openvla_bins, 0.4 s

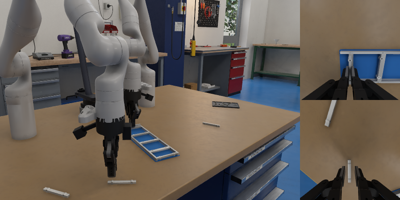R -103 179 682, -1 96 26, -4 -26 96, 24. L -77 92 1069, -2 97 26, 47 24 -85, 4. Camera 408, 1 -96 -26

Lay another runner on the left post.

127 145 131 128 126 128 71 128 128 128 128 128 128 0
